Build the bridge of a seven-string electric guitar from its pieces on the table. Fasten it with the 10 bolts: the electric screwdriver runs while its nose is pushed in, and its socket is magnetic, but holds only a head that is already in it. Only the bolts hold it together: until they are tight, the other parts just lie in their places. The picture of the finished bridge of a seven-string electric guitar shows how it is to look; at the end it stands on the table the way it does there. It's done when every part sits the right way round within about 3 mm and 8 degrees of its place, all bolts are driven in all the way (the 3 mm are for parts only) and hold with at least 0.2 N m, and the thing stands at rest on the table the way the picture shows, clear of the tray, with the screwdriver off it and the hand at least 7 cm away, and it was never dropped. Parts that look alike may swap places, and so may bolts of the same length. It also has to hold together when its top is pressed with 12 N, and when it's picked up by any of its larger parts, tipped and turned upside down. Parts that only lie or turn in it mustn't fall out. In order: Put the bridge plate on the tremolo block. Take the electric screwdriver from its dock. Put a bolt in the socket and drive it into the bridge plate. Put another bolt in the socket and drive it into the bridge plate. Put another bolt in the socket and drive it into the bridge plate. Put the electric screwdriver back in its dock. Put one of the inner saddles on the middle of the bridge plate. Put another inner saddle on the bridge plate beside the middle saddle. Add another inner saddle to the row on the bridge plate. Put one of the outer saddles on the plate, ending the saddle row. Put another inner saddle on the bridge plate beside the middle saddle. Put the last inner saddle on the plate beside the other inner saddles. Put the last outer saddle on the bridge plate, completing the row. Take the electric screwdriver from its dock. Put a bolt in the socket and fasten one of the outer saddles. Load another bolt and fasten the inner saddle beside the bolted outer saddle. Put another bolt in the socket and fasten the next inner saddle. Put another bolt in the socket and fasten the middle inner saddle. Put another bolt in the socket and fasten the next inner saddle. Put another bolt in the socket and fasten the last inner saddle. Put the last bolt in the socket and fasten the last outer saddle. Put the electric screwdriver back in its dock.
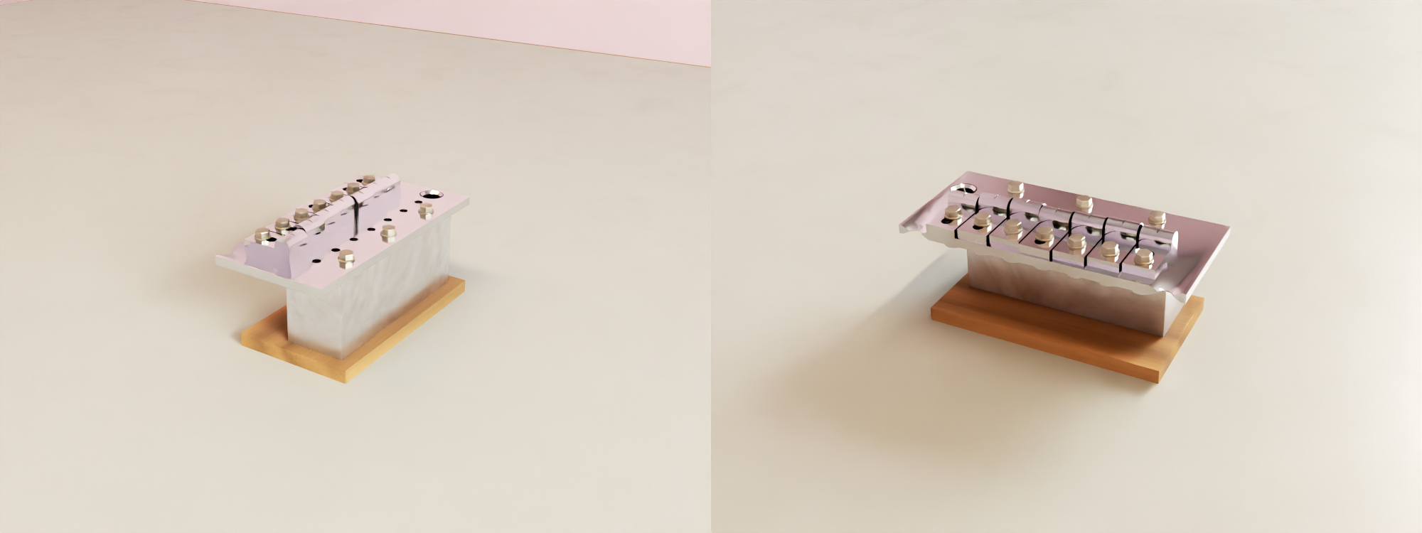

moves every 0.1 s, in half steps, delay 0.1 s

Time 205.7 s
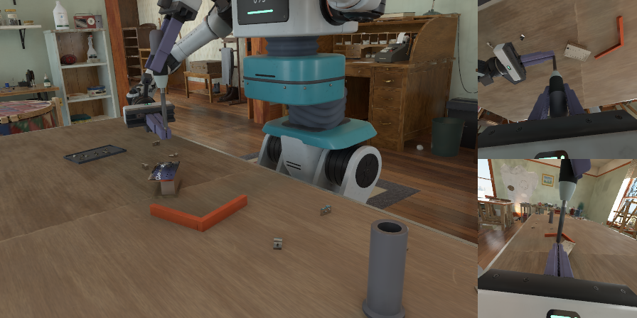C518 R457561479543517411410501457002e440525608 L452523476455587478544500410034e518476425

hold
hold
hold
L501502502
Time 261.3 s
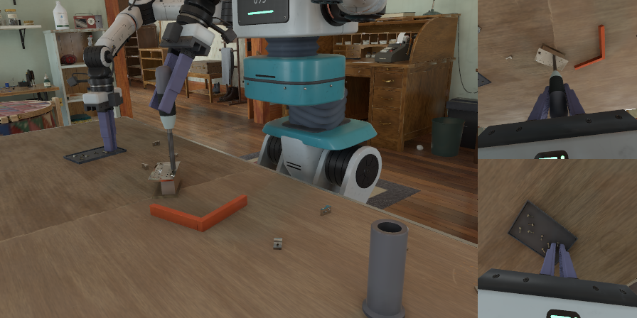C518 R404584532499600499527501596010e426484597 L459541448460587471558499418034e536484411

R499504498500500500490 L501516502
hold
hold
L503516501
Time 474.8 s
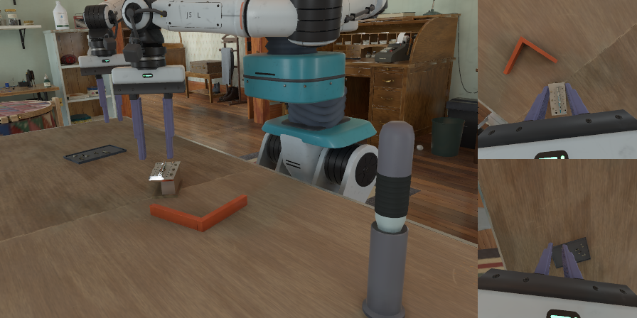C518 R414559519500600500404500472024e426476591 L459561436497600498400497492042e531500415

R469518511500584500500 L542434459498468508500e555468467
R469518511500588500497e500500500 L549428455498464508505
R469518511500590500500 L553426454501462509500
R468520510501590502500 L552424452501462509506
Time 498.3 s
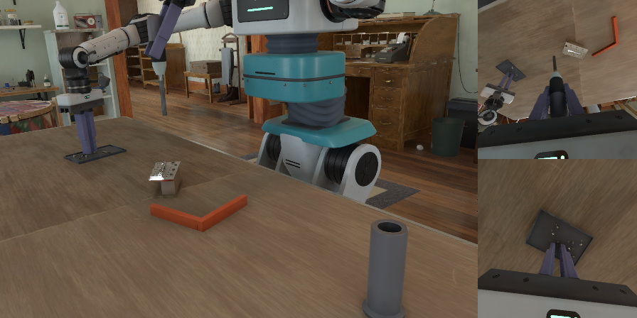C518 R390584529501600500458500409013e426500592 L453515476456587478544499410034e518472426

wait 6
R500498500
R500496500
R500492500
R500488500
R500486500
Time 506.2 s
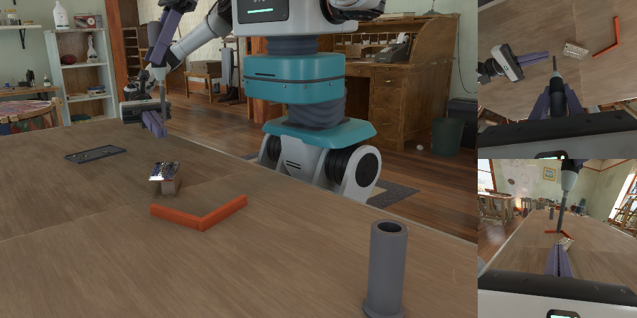C518 R456561480543519412410500457002e442527609 L453518475456587478544499410034e518474426

R507498493499502498500
hold
R500500500
hold
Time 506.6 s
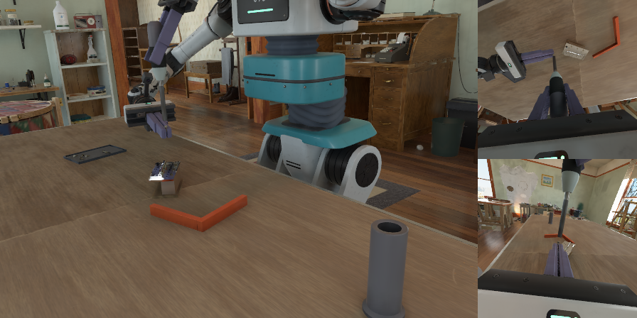C518 R457561478542517411409501458002e442528609 L453518475456587478544499410034e518474426

hold
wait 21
L500502500
L499506503
L499510503
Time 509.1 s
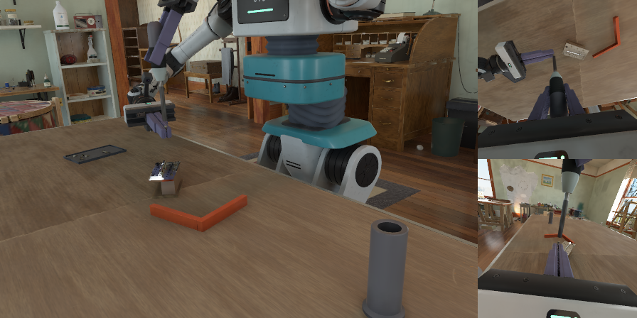C518 R457561478542517411410501457002e442528609 L452519475456587478544499410034e518474425

R500498500 L499512503
L501508502
L500504500
L500504500
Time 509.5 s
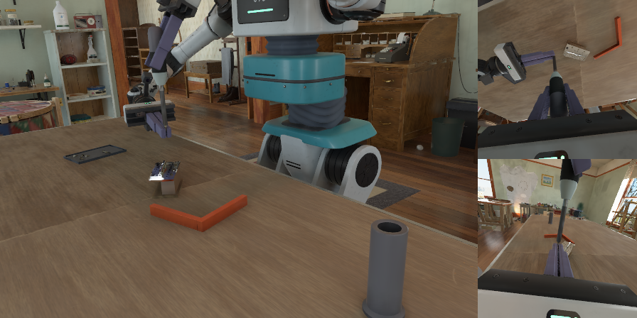C518 R457560478542517411410501457002e442528609 L452521476456587478544499410034e518476426

L502506499
L503506501
L503506501
L503508501
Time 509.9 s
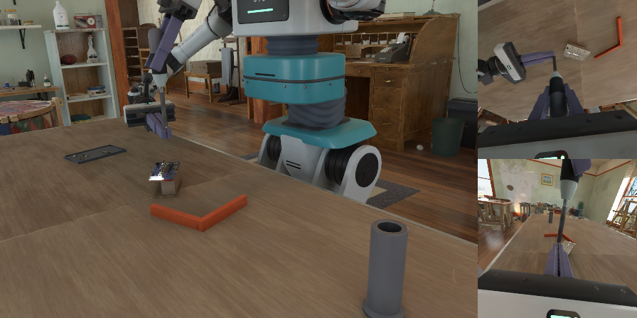C518 R457561478542517411410501457002e442528609 L452522476456587478544500410034e518476425

L503510501
hold
L503508501
L503508501
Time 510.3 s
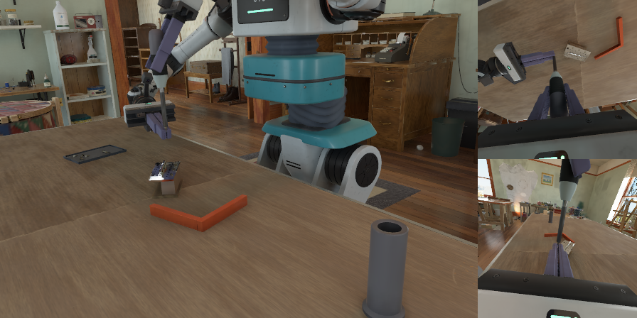C518 R457561478542518411409501457002e442527609 L453523476456587477545500410034e518477425

hold
hold
hold
L501502502
R500496500497500499500 L500498500
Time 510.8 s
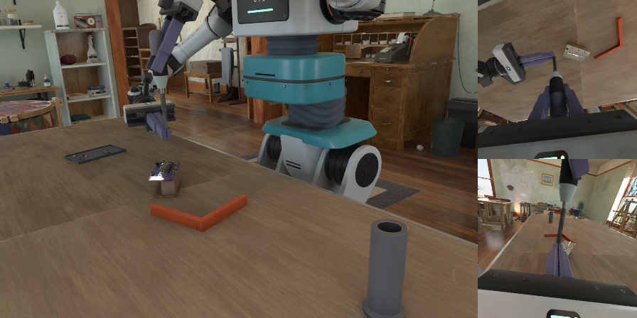C518 R457561478542517411410501457001e442528609 L453523476456587477545499410034e518477425

hold
hold
hold
hold
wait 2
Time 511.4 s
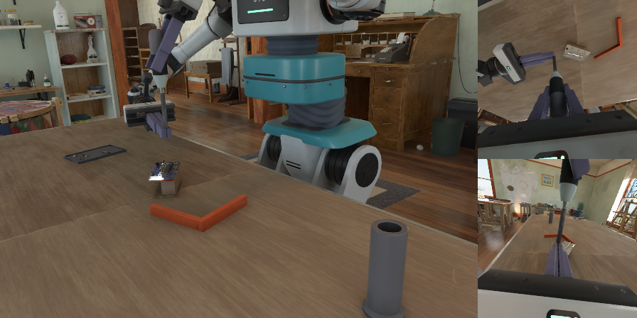C518 R457561478542517411410501457001e442528609 L453523476456587477544499410034e518477425

hold
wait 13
R500500500499500498500
hold
hold
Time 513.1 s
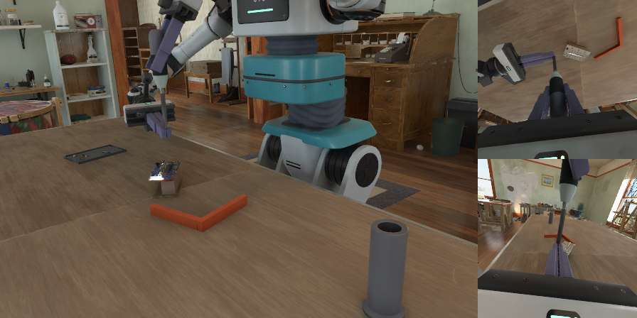C518 R457561478542516411410501457001e442528609 L453523476456587477544499410034e518477425

R500498500
hold
hold
hold
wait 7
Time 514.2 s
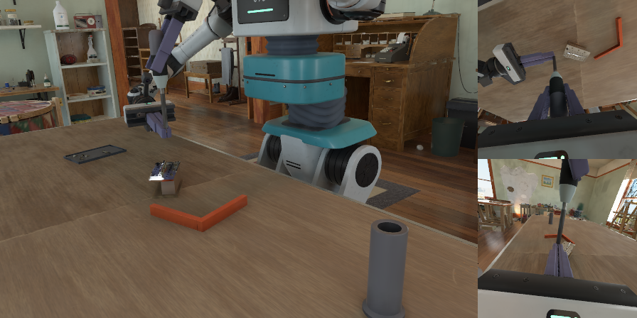C518 R457560478542516411410501457001e442528609 L453523476456587477544499410034e518477425

hold
hold
hold
hold
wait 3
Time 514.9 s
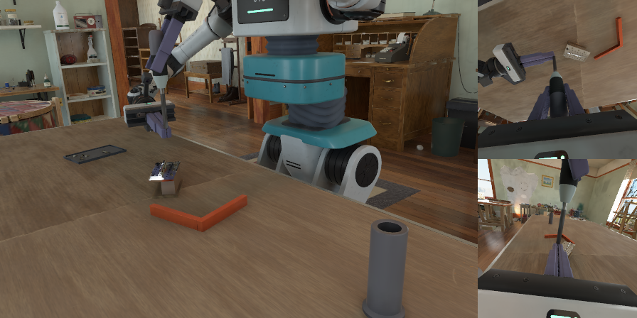C518 R457560478542516411410501457001e442528609 L453523476456587477544499410034e518477425

hold
hold
hold
hold
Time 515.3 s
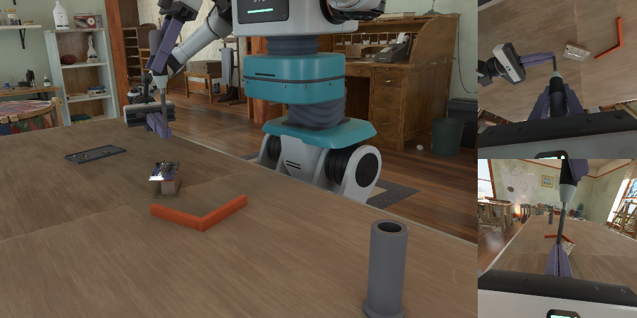C518 R457560478542516411410501457001e442528609 L453523476456587477544499410034e518477425

hold
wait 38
R500500500500500500514
R500500500500500500511
hold
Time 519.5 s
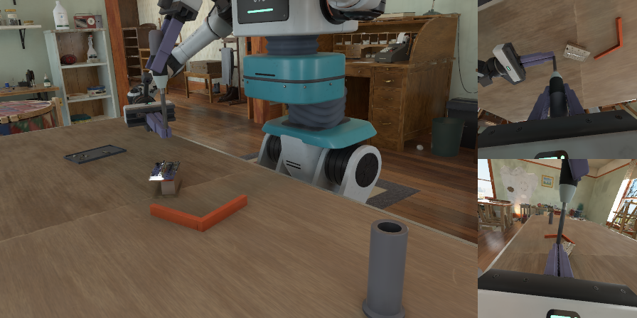C518 R457560478542516411410501457002e442528609 L453523476456587477544499410034e518477425

hold
hold
hold
hold
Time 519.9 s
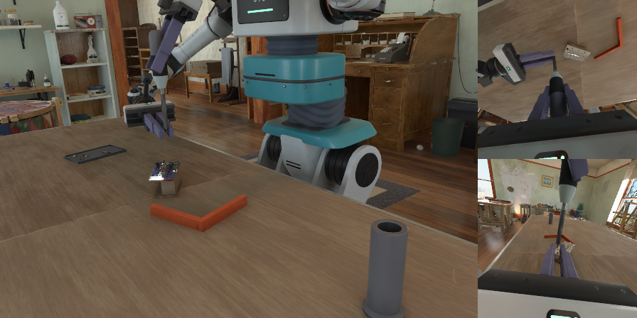C518 R457560478542516411410501457013e442528609 L453523476456587478544499410034e518477425

R499500503
R497498507 L500496500
R492498513502500499500 L500492500
R487498521506500498500 L500488500
R477498530513504494500 L502486492
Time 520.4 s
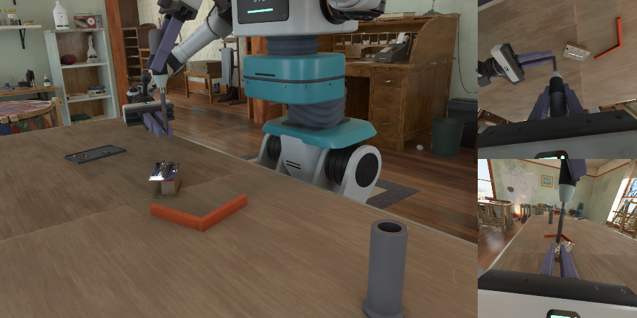C518 R456560480542517411410502457013e442527610 L453522476456587478544499410034e518477425

R465500538523508487504e488446525 L503488479499498503500
R457504546535510481500 L502492460500496507500
R451506552545514477500 L502498446500494507500
R447508553553522471500 L504506427500492507500
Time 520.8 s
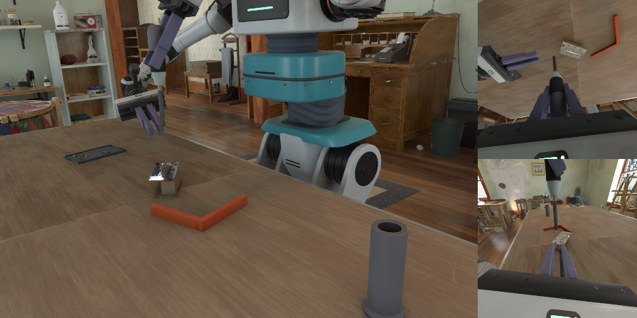C518 R446561491539534414408524468013e439512616 L453521467453585476547501412034e523477420

R441508552560528467505 L506516416500490510500
R437508550563532465500 L509526410501488512500
R434510552562538467497 L509534414501490512500
R434510552560544471500 L510534426500492510500
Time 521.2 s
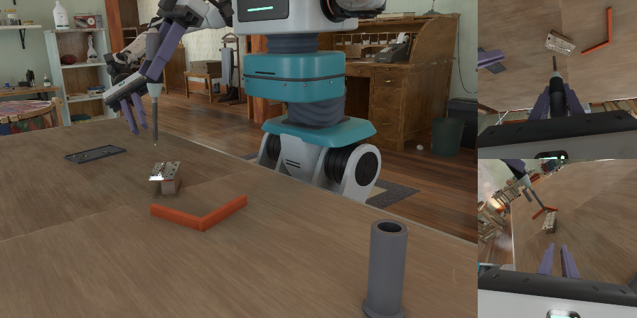C518 R433562502532562428415553508018e436499618 L454526448448581473553506416034e538484410

R433508550560548474500 L511530442500492507500e556520476
R432508549559550480500e484468477 L509526460501494504500
R434510549556554484500 L506526474501496504500
R437516550554558487500 L503520486
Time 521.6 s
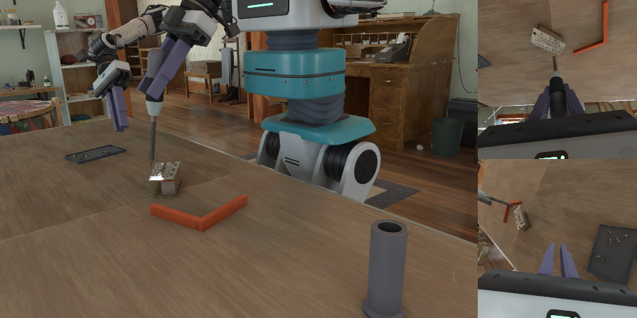C518 R420564511522582447434552554015e433492615 L456533439446579471556508418034e546487407

R440514548552560491500 L501508494
R448524545548562496500
R452532540546562500500e480482453
R459540532541556504500
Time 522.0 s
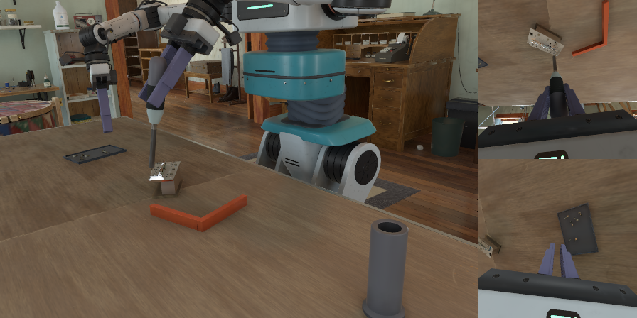C518 R406569522507597478476523594015e429488605 L456535438445579471557509418034e548490406

R465546526533550506500
R475544520526538506500
R481536515518528505500
R490526510509516503500
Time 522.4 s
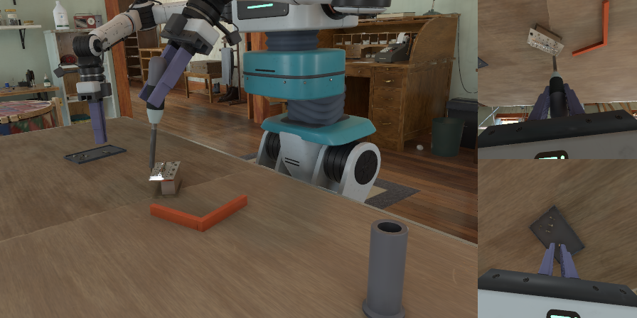C518 R400577526500600496503504600015e426488597 L456535438446579471557509418034e548489406

R496518505504506502500
R499508503501502502500
R500502500
R500500500
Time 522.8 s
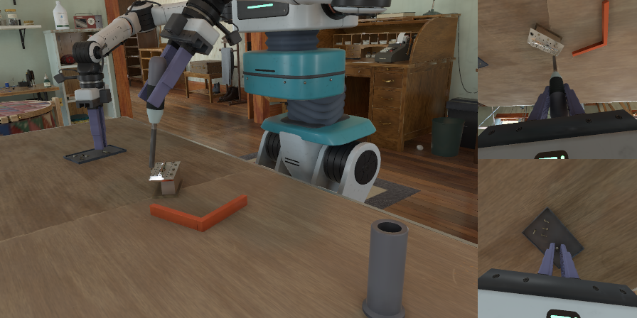C518 R399581527499600500509501600015e426490595 L456535438446579471557509418034e548489406

hold
hold
hold
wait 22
R500500500500500500496
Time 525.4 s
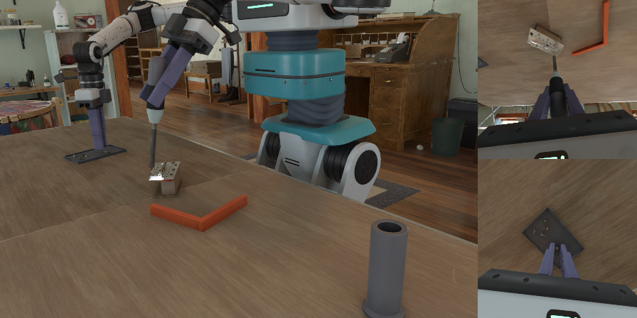C518 R399581527499600500509501600015e426490595 L456535438446579471557509418034e548489406

R500502500 L501500502
R500504500 L499502503
R500506500501500497506 L499504503
R500510500 L499506503
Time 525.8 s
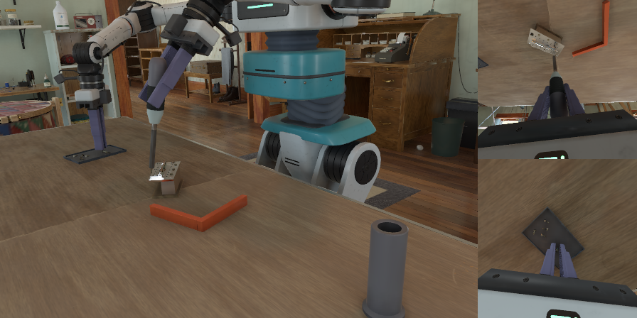C518 R399581527499600500509500600011e426490594 L456535438445579471557509418034e548490406

R500512500 L501506502
R501510502 L501504502
R501508502500502500500 L503502501
R498506501500502500489 L504502499
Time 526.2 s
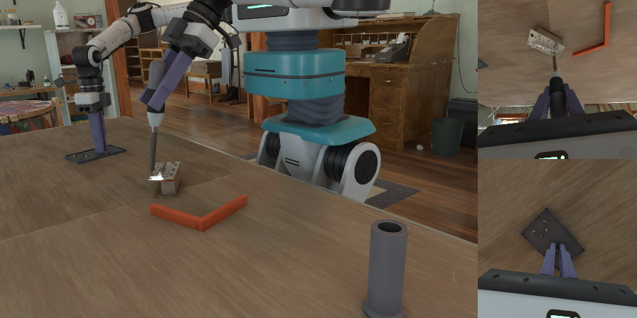C518 R399583527500600500509500600011e426491594 L456536438445578471557509418034e548490406

hold
R500500500 L504500499
L502500499499500496500
L496500498500500490500
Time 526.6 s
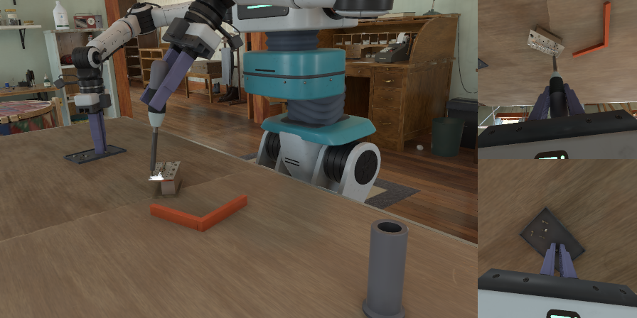C518 R398584527500600500510500600008e426491594 L457536438445578471557509418034e548491406

L480498499500500486500
L472496502498500479500
L474496501498500479500
L481498501500500486500
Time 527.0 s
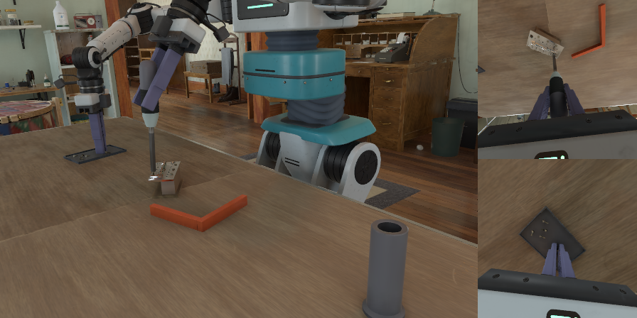C518 R398584527500600500510500600006e426491594 L452537438458586471557500418034e538488410

L490498500
L497496499500500500500
hold
hold
hold
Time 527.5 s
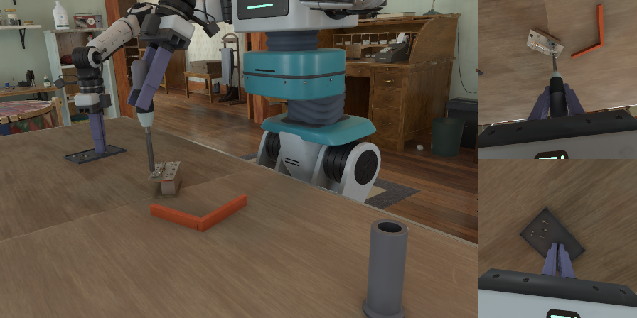C518 R398584527500600500510500600006e426491594 L451537438460587471557499418034e536487411

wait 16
R501498502
R502498503 L503496501
R503498508500498500500 L510492500499500506500
R505500511 L517490500499500513500
R506502508 L522492500501500516500
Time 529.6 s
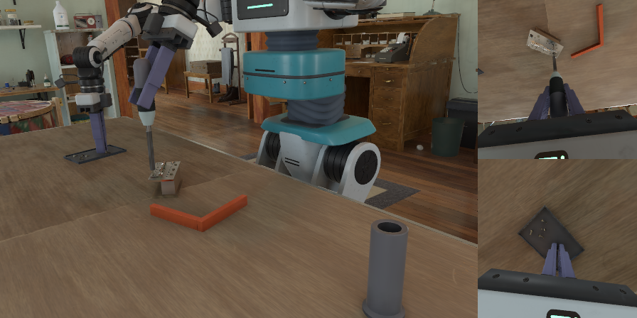C518 R399584529500600500509500600006e426491595 L453536438456585470557501418034e540488409

R503502505500500500514 L524494500501500516500
R502502503500500500504 L520496501500500514500
L516498502501500512500
L508498502500500507500
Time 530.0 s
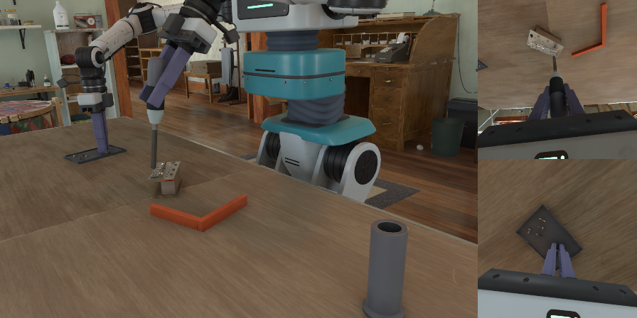C518 R400584530500600500509500600020e426491596 L457535438446579471557508418034e548490406

L503498501
hold
hold
hold
hold
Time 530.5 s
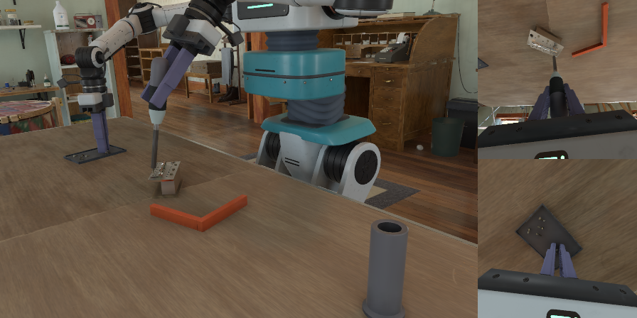C518 R400584530500600500509500600010e426491596 L457535438445579471557509418034e548490406

hold
hold
hold
R502500499
R506500498
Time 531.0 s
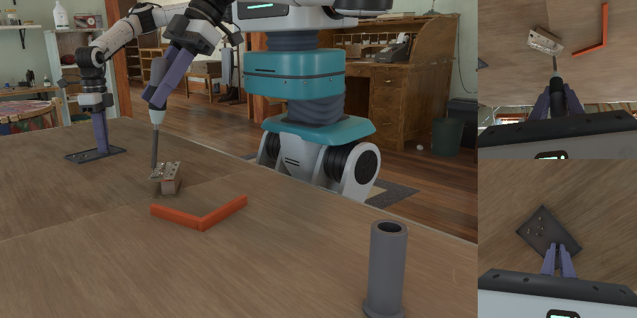C518 R400584530500600500509500600010e426491596 L457535438445579471557509418034e548490406

R513500498
R519500499
R521500498
R515500497
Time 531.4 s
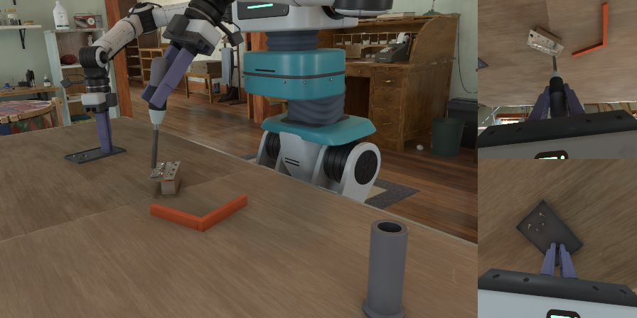C518 R403584529500600500509500600010e426491597 L457535438445579471557509418034e548490406

R509502499
hold
hold
R503502501500500500490
hold
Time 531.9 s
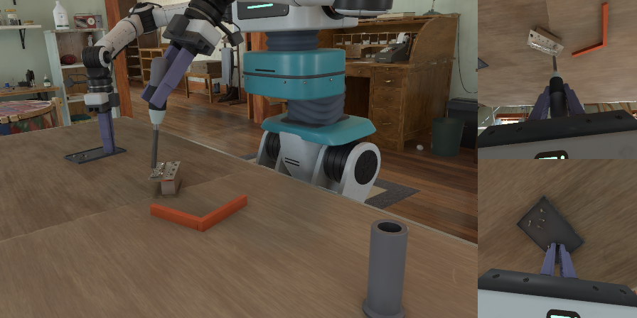C518 R404584529500600500509500600010e426491597 L457535438445579471557509418034e548490406

hold
hold
hold
hold
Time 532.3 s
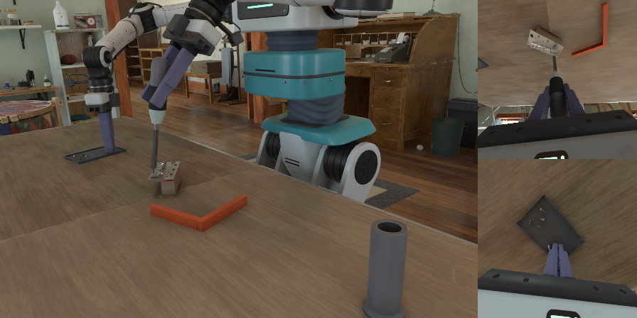C518 R405584529500600500509500600002e426491597 L457535438445579471557509418034e548490406

hold
hold
hold
hold
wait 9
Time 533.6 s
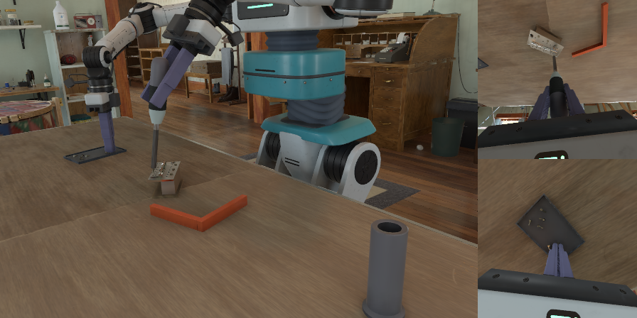C518 R405584529500600500509500600002e426491597 L457535438445579471557509418034e548490406

hold
hold
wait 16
L497500499
L497502499
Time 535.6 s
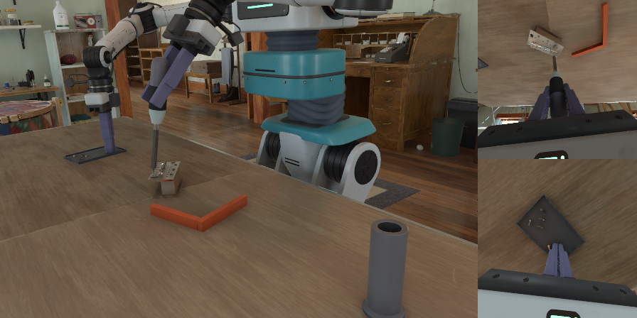C518 R405584529500600500509500600002e426491597 L457535438445579471557509418034e548490406

L497506499
L498506501
hold
L501502502
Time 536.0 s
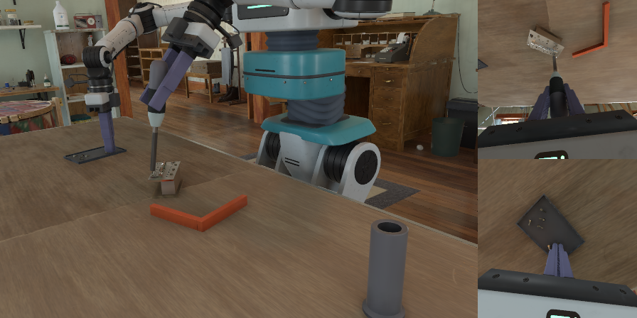C518 R405584529500600500509500600002e426491597 L457536438445579471557509418034e548491406

L503502501
L504502499
L504502499
L500502500499500496500
